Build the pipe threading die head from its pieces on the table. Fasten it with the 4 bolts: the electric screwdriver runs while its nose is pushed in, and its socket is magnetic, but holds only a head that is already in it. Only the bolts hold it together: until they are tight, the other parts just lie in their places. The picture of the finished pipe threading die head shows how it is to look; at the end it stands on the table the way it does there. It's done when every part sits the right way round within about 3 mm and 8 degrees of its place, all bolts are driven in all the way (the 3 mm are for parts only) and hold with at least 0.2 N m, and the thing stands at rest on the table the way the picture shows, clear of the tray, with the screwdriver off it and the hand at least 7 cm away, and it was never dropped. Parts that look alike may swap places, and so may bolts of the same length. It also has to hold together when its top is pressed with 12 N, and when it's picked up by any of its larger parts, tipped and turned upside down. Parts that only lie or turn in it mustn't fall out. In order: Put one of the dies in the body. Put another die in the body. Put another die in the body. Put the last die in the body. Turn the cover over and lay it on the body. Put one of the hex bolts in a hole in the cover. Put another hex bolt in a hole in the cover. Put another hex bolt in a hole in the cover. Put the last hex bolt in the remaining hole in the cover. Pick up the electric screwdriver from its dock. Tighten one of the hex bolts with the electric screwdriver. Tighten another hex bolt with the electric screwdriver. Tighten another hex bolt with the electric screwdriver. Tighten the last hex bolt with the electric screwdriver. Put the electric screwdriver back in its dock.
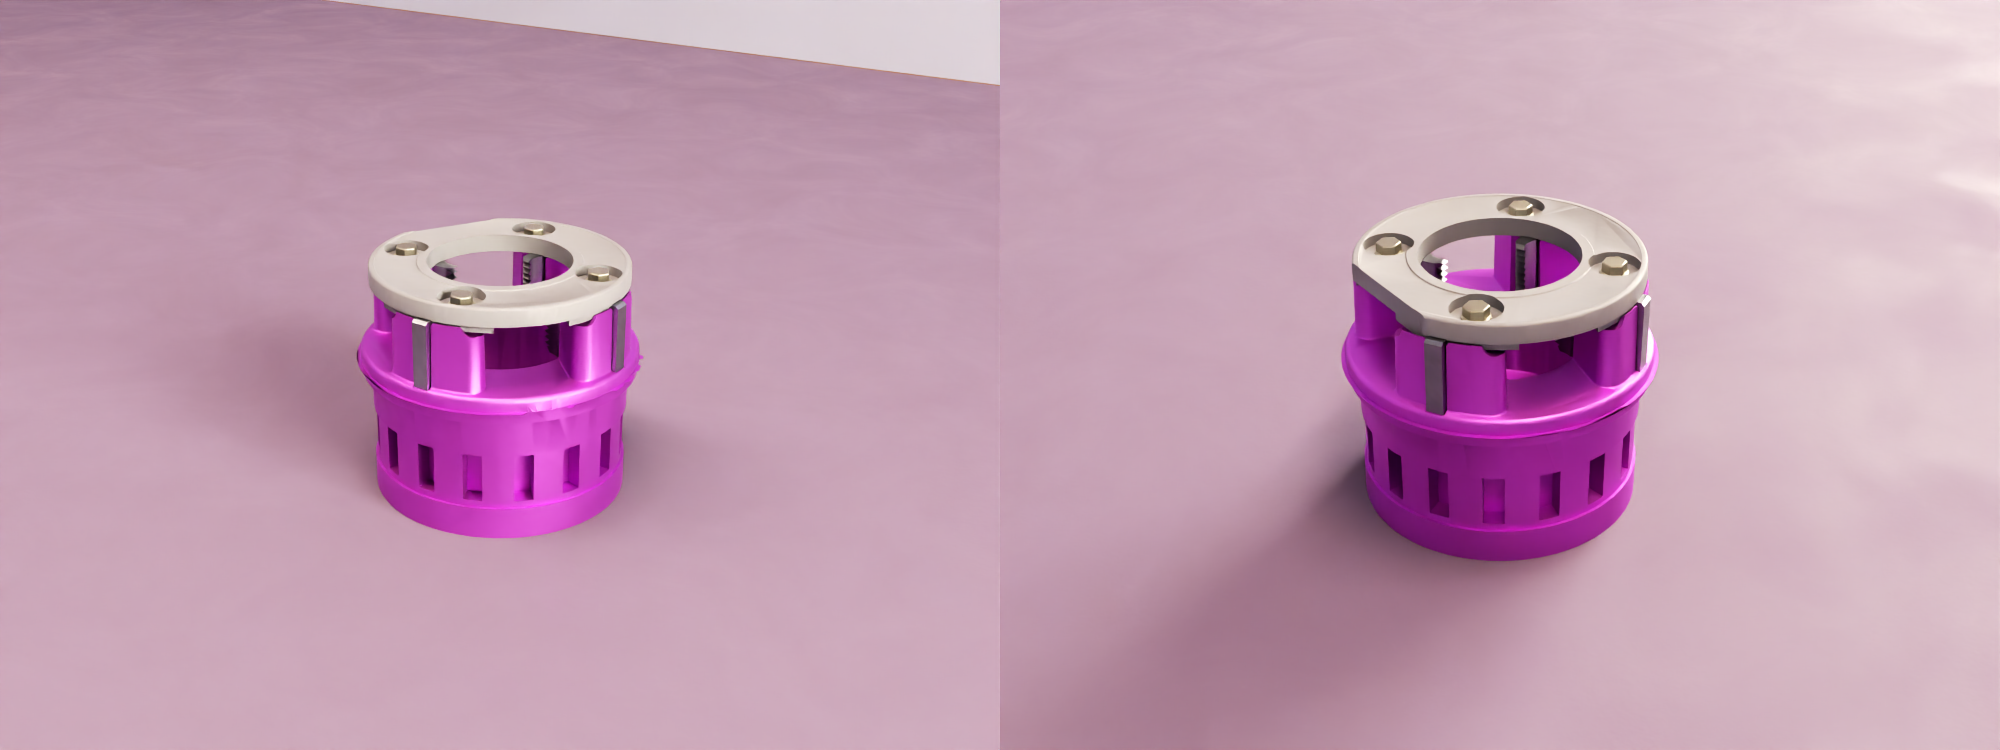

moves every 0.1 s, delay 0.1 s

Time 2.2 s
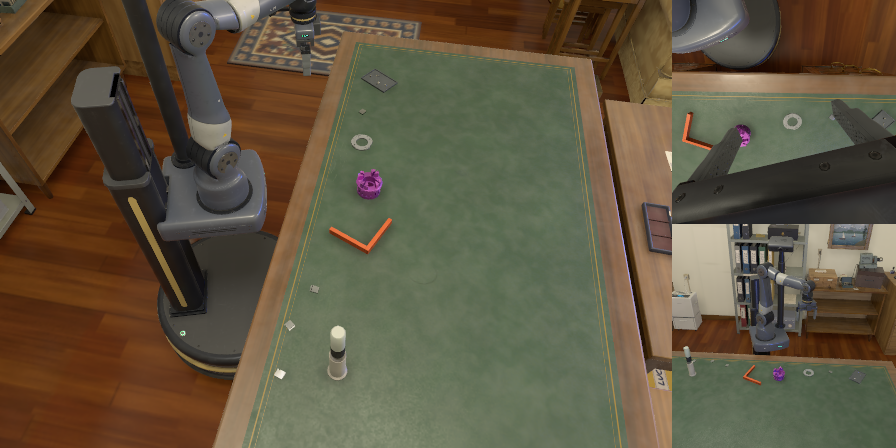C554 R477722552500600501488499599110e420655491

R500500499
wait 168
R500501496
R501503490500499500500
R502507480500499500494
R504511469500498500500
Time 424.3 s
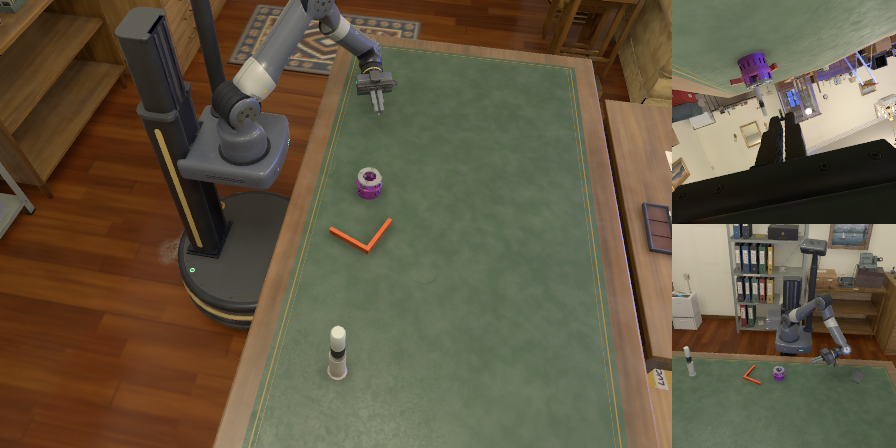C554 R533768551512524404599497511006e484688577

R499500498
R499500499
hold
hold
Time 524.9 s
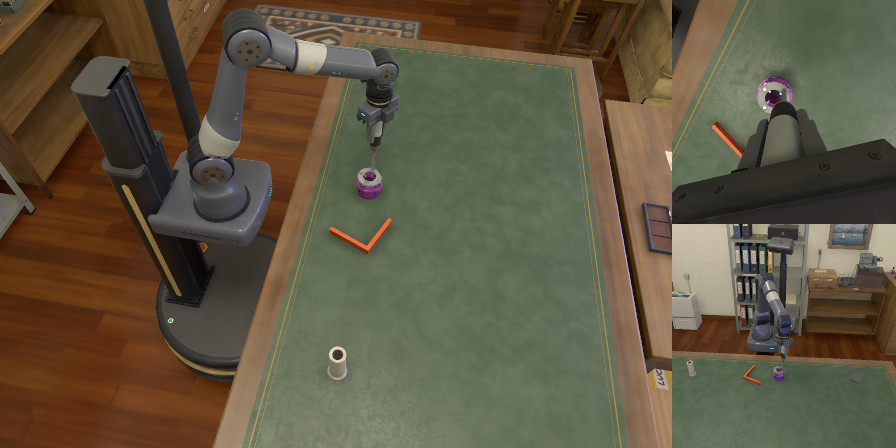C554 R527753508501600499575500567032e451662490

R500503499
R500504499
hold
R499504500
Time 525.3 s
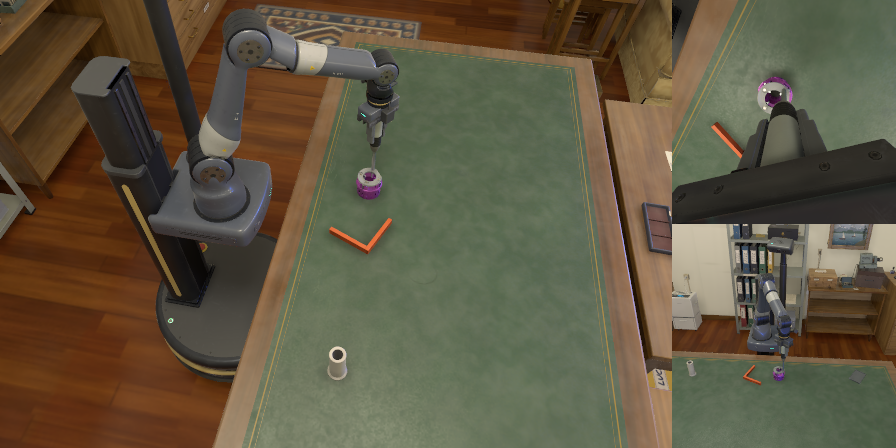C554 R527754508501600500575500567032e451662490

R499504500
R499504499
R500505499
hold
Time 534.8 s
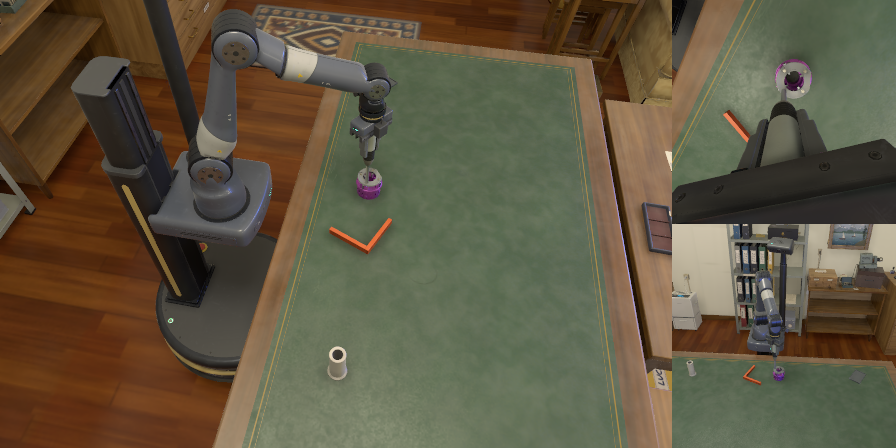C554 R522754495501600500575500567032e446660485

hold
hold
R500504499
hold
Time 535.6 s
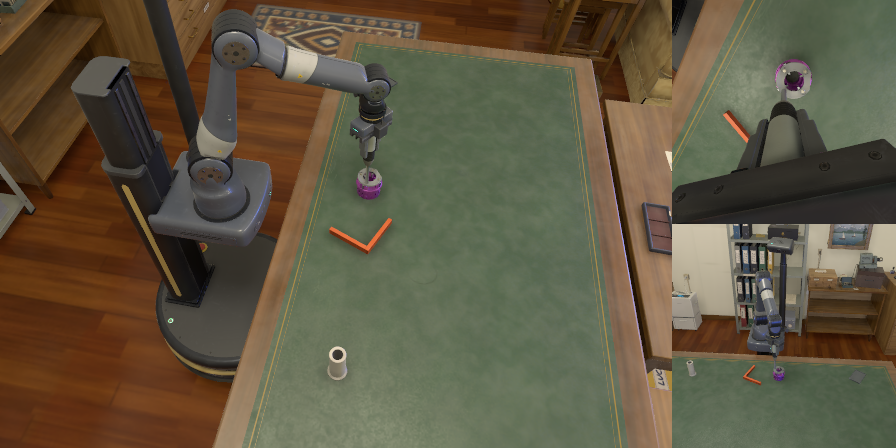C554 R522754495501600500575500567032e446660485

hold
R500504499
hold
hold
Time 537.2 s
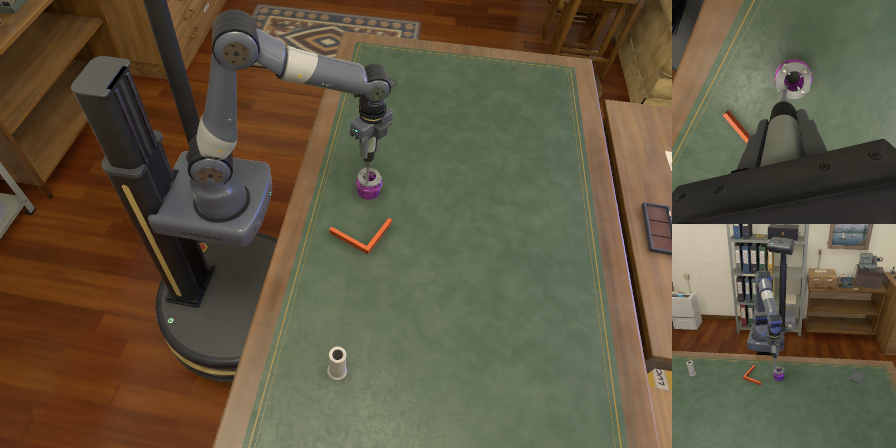C554 R522755495501600500574500567032e446660485

hold
hold
hold
hold
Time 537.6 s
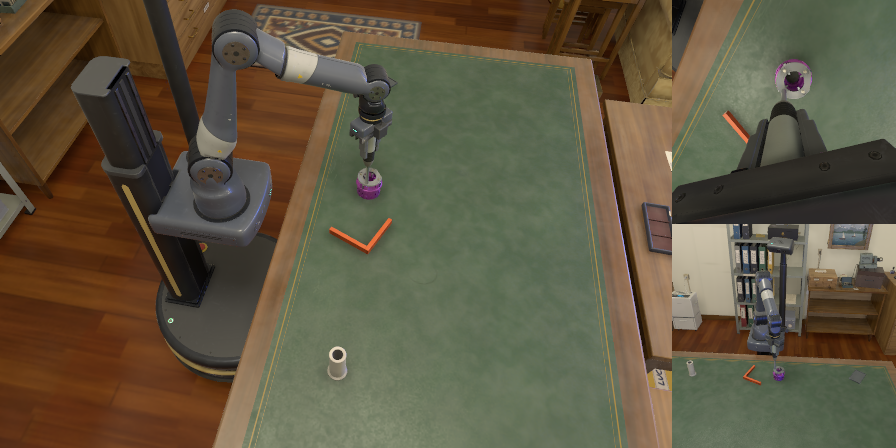C554 R522755495501600500574500567032e446660485

hold
hold
hold
hold
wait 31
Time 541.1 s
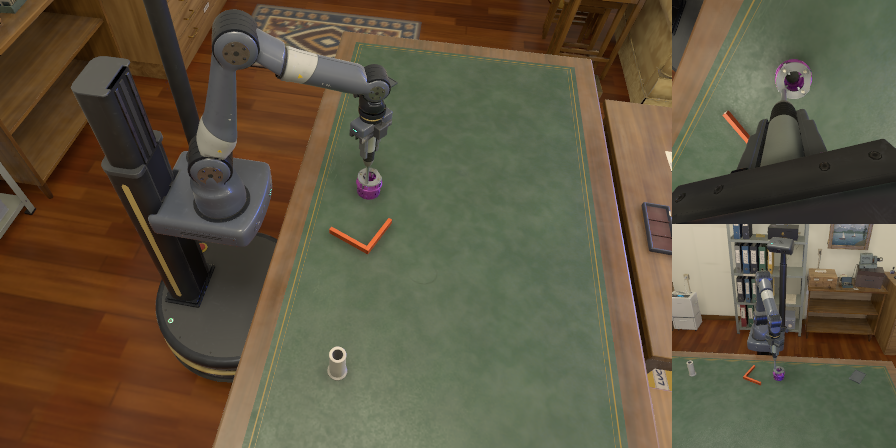C554 R522755495501600500575500567032e446660485

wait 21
R499503500
R499500500
R499497499
R499495499
R499493499
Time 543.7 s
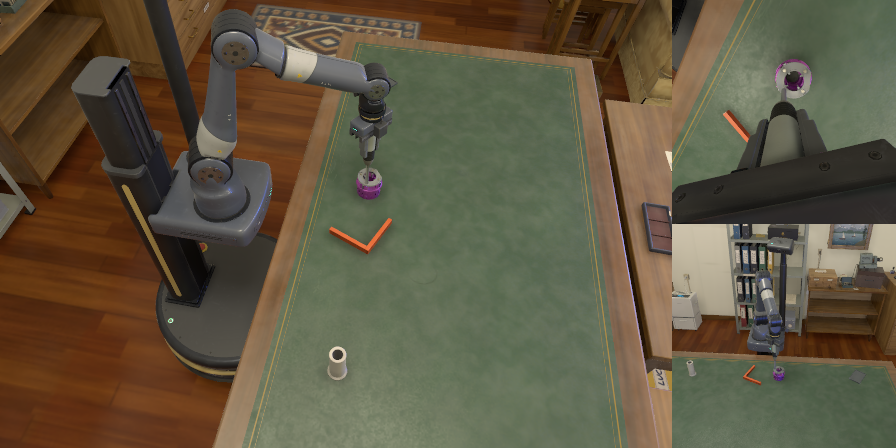C554 R522754495501600500574500567032e445660485

R500490500
R500489500
R500491500
R499494500
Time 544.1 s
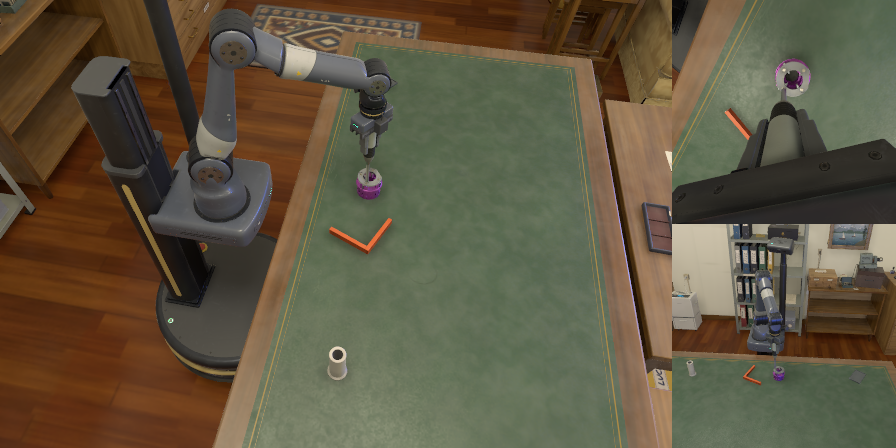C554 R522750495501600500575500567032e444660485

R499497500
hold
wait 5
R499497499
R499491499
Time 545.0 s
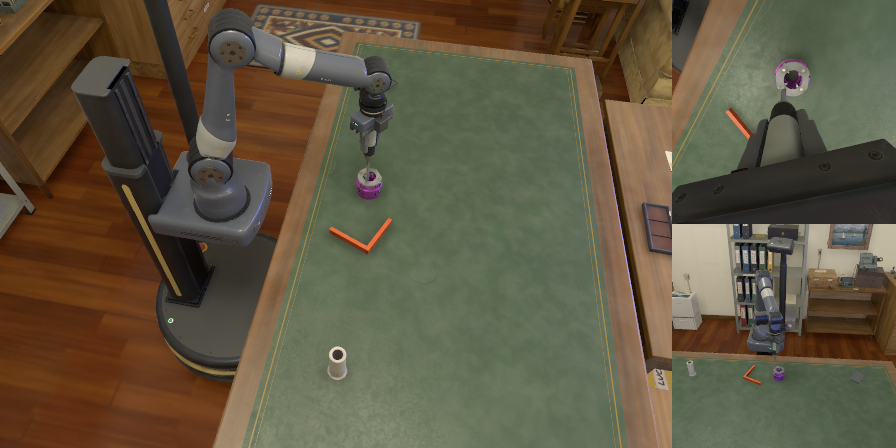C554 R522750495501600500575500567032e444659485

R498485494
R496483482500501501500
R493486470500502502500
R491491461500502503500
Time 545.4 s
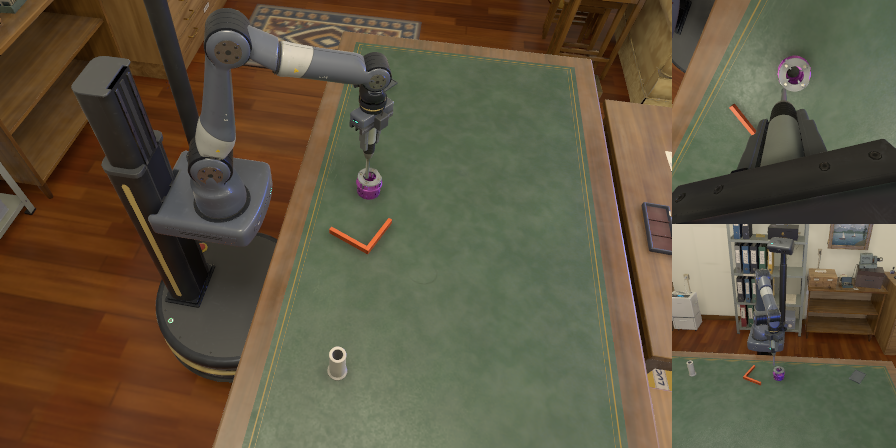C554 R521745492500600500575500566032e442659484

R490494454500503503500
R490495451500503503500
R491496450500503503500
R492496450500503502500
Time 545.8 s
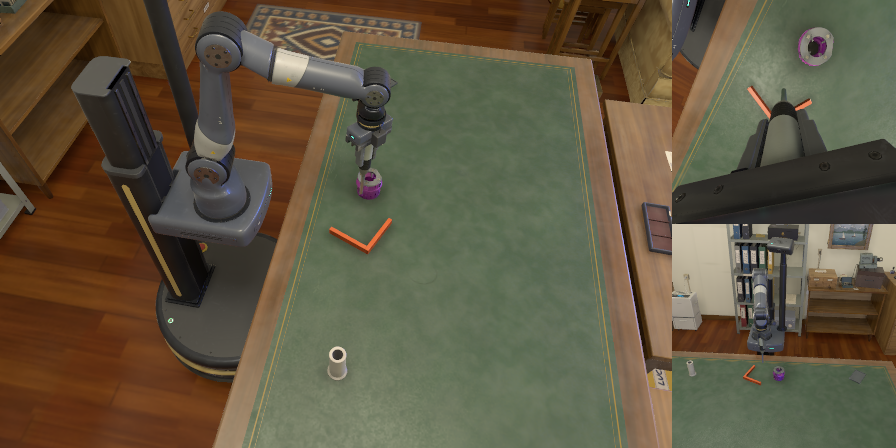C554 R517742473496600500577503563032e440658479

R492495450500504502500
R492495451501504502500
R492497453501503502500
R492498455501503501500
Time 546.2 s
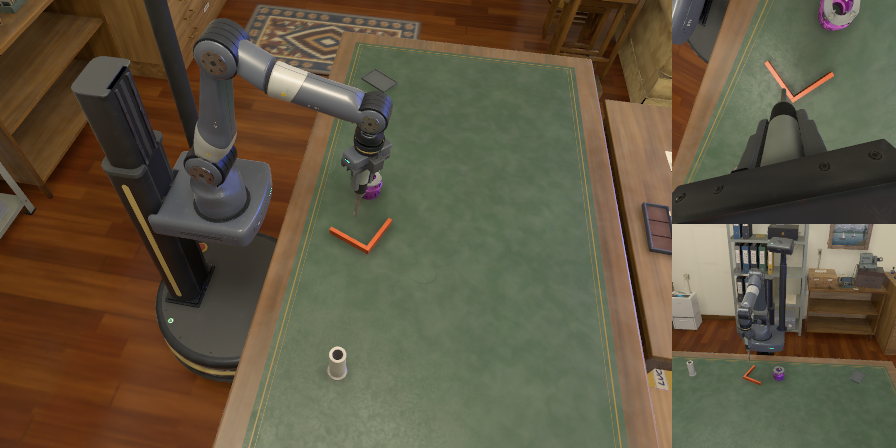C554 R514740451493600502581505559032e441659474

R492498454501503501500
R492497453501502501500
R493497453501502500500
R493496453
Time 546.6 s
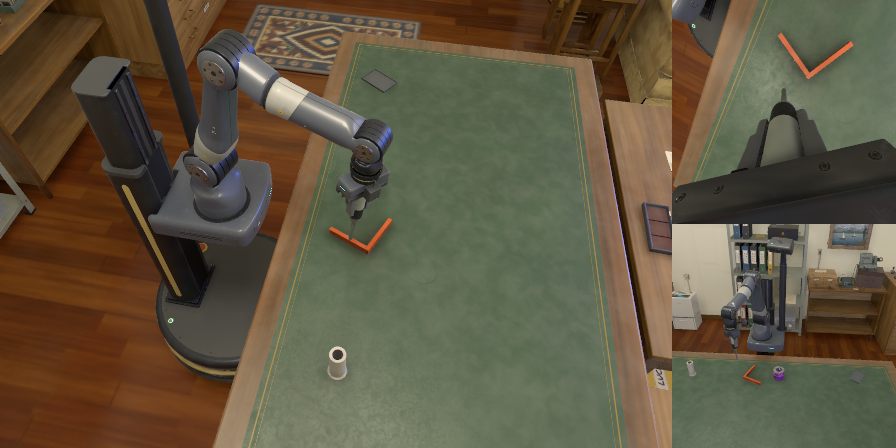C554 R511740431491600505583505556032e444660467

R493495453500501500500
R493495454500501500500
R493496454500500499500
R492496454500500498500
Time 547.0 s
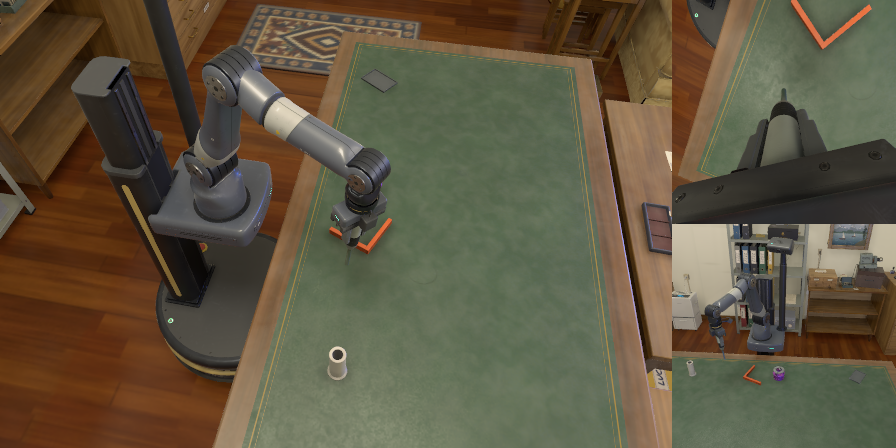C554 R508738411492600506584504554032e447664458

R492496454500500498500
R492497451499499498500
R493497451498498498500
R492496452498498498500
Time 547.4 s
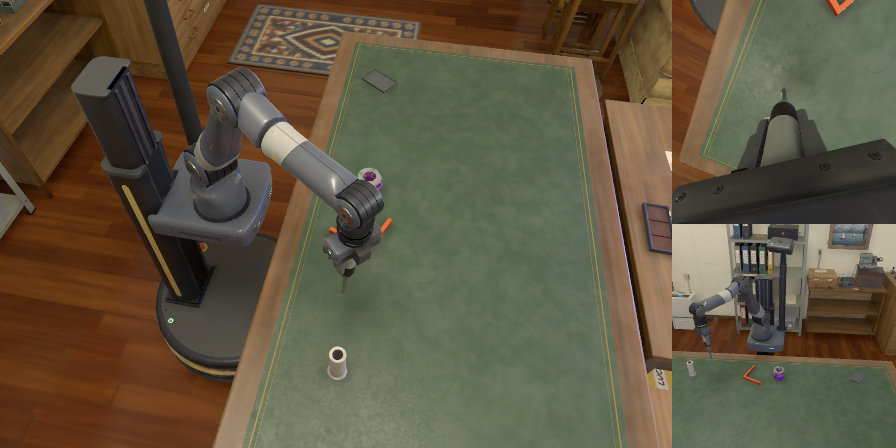C554 R504737390495600506583501555032e450669447

R492495451498498497500
R491496452497497497500
R492499456496497497500
R494506467497498498500
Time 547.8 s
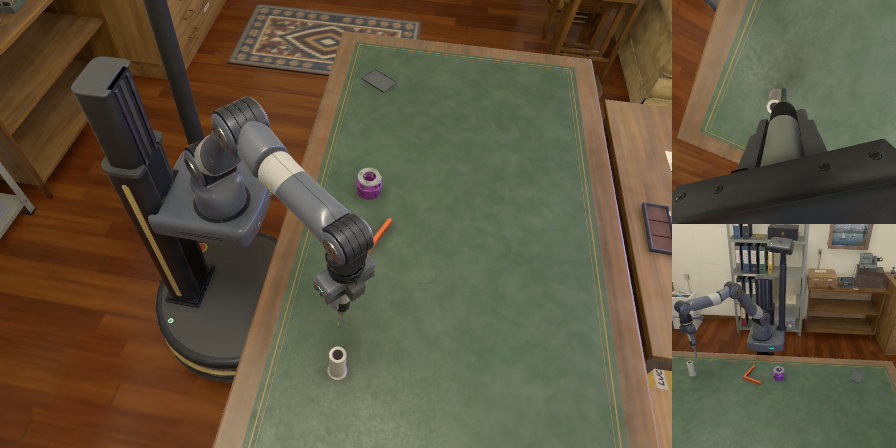C554 R501736368499600503581500558032e451676434

R496512479498498499500
R498517490498499499500
R500520498
R501522502
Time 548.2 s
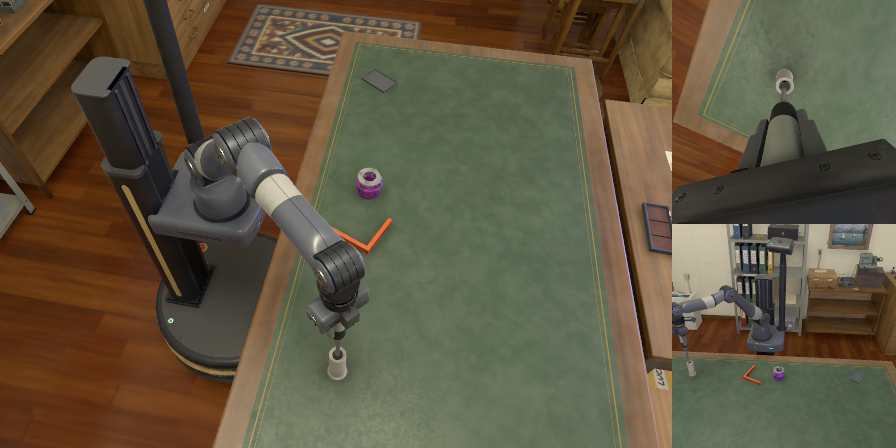C554 R499741357501600499580500560032e452681428

R501524503
R500526503
R499528502
R499529501
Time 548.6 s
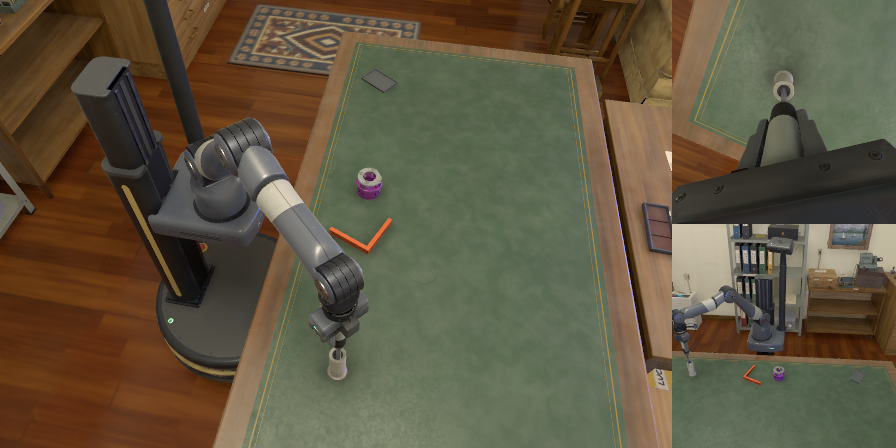C554 R500753358501600499580500560032e453682428

R499527501
R499521501
R499515501
R499510500
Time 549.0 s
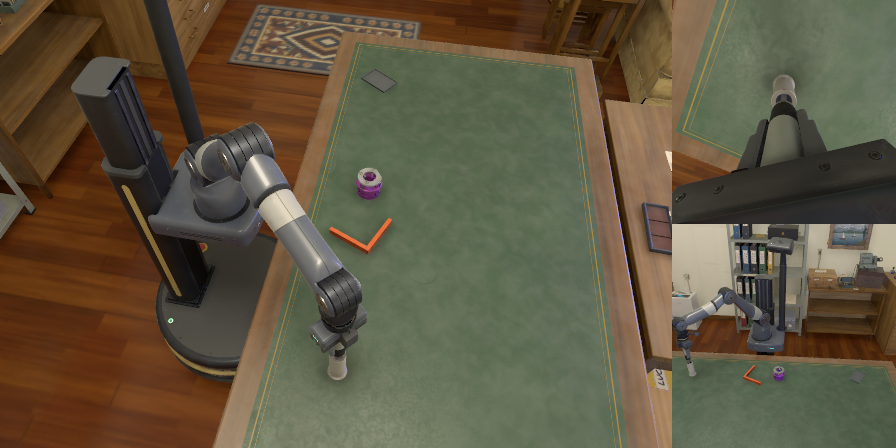C554 R499765358501600499580500560032e454684426

R499508500
hold
hold
hold
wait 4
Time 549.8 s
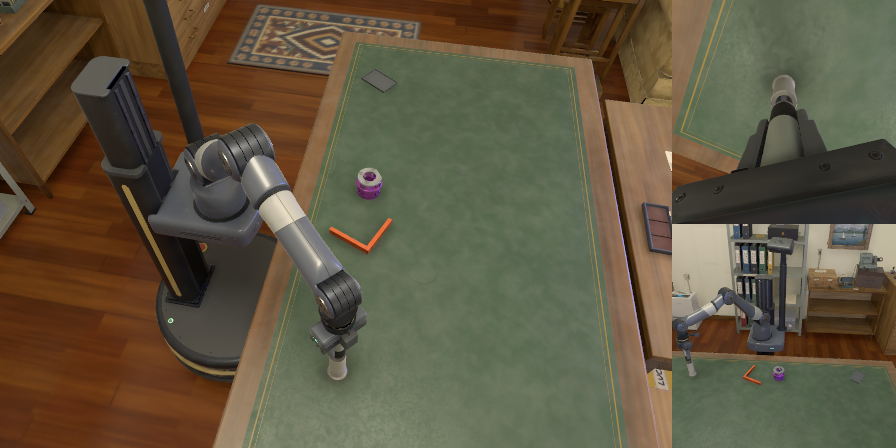C554 R499766358501600498580500560032e454684426

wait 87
R499507500
R499505500
R499503501
R499501501
R499499501
R499497501
R499495501
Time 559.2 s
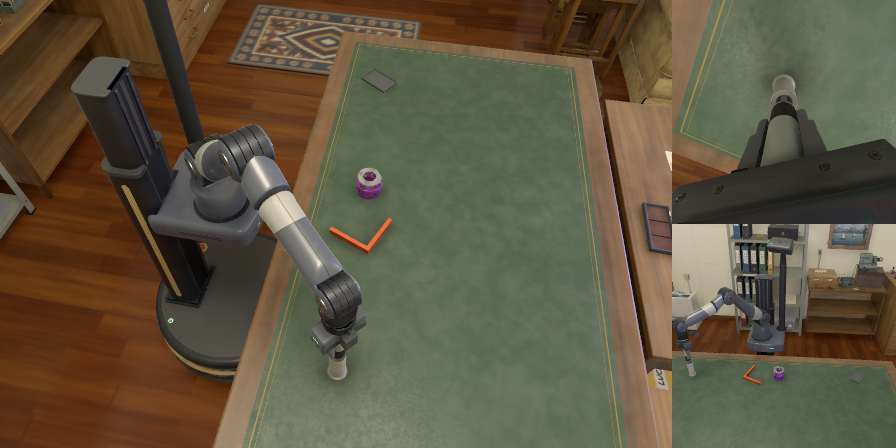C554 R499766358501600499580500560032e454684426

hold
hold
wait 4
R499499501
R500501502
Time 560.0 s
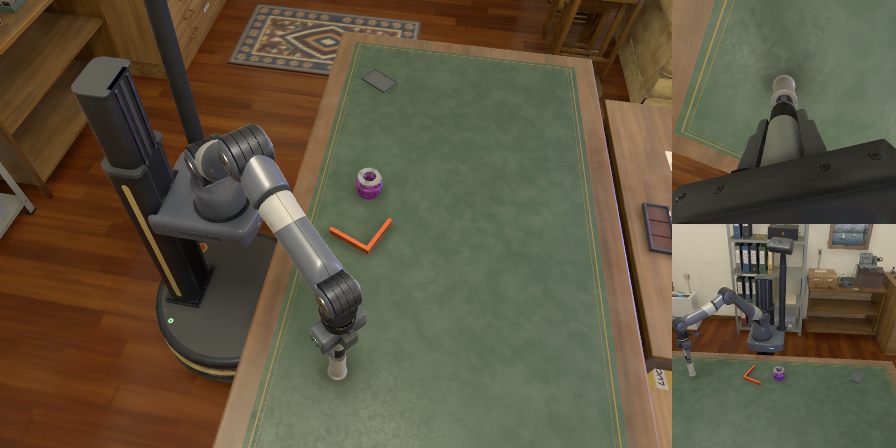C554 R499765358501600499580500560032e454684426

R500502502
R500502502
R499502502
R499504502
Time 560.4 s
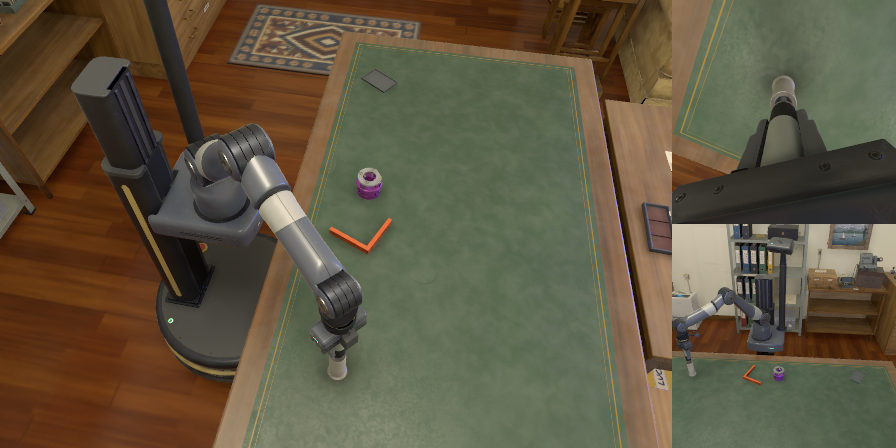C554 R499766358501600499580500560032e454684426

R499498501
hold
hold
hold
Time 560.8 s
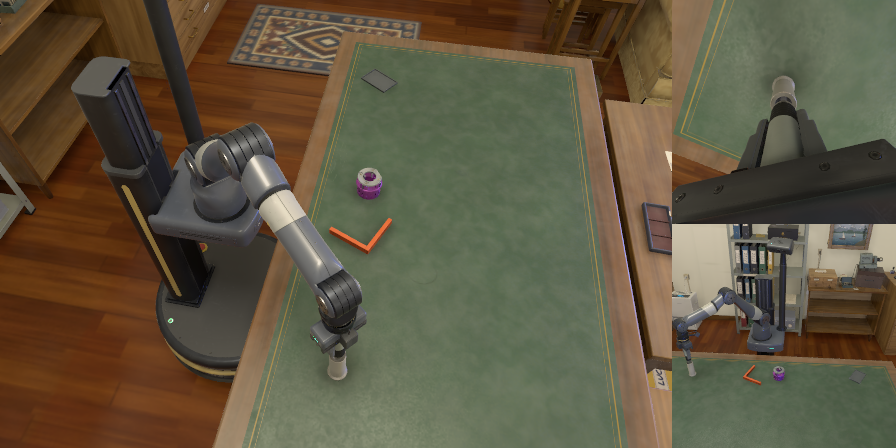C554 R499766358501600499580500560032e454684426

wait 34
R500498501
R500498502
hold
R499499501
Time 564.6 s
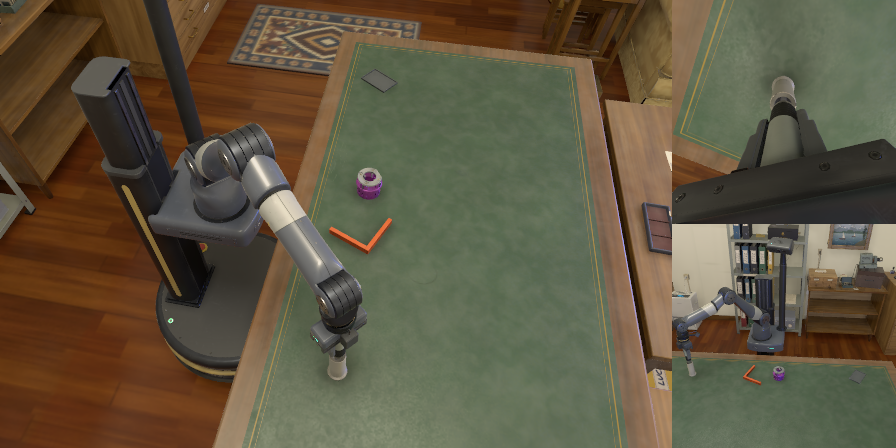C554 R500766359501600499580500560032e454684426

R499501500
R500502500
R500501500
R500500500
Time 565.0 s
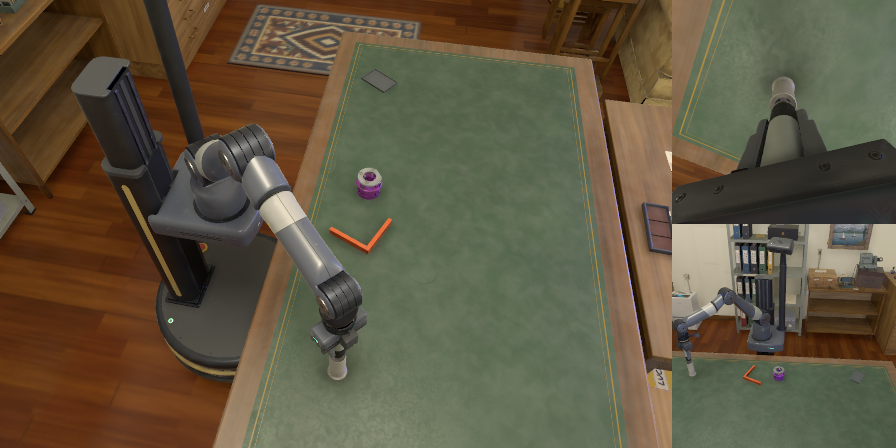C554 R500767359501600499580500560032e454684426

R500501501
R499501501
R499501500
hold
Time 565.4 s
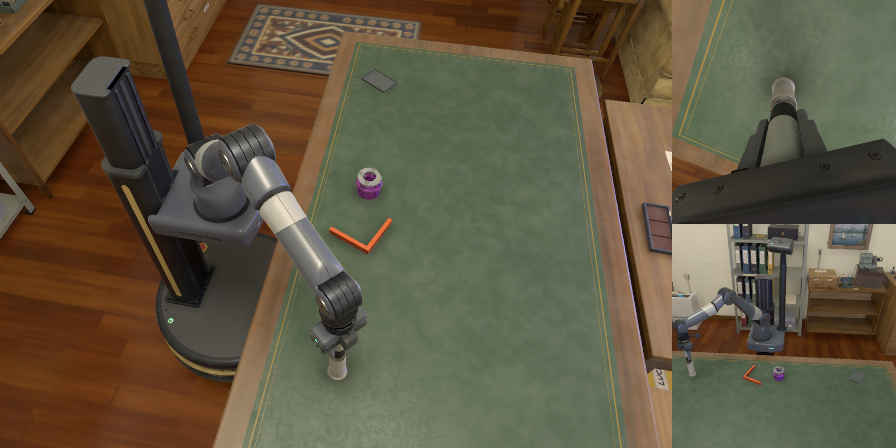C554 R499768359501600499580500560032e454684426

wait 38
R500500500
R500502500500500500514
hold
hold
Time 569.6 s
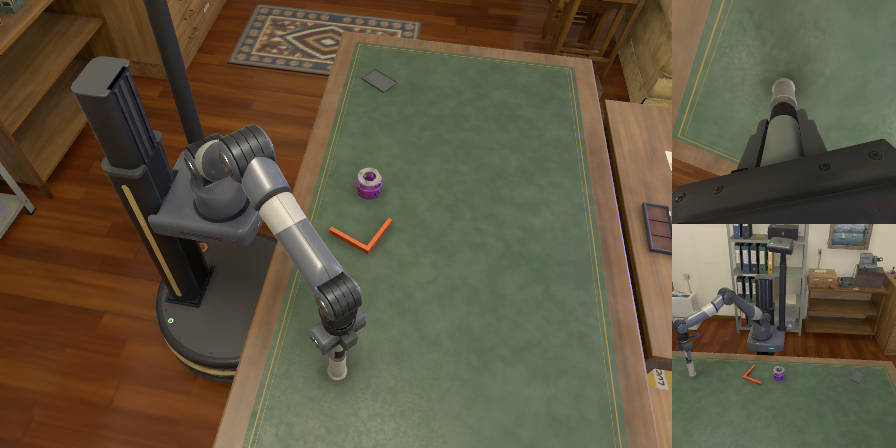C554 R499768359501600500580500560035e454685426

hold
R499498501
R499493501
R499487501
